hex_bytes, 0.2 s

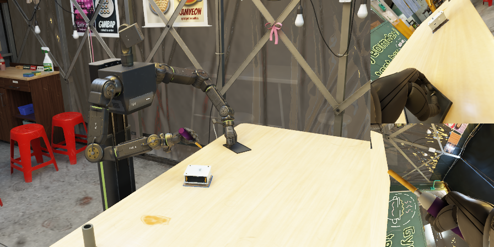R 27 648 1711, 83 29 -47, 53 -69 50, 0, tips 11 41 100, 17 39 104, 3 37 102, -10 38 102, -23 39 91. L 208 835 2084, 0 100 0, -11 0 99, 6, tips 14 -26 90, 15 -52 92, 6 -36 62, -8 -34 55, -18 -33 50. Base. Camera 837, -1 31 95, 100 5 0

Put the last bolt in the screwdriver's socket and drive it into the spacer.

800800800800800800FE7800800800800800800800800800800800800800800800800800800800800800FE58087E67EC80681E7EC8008017DC8007FF7E77FE8017E6800800800
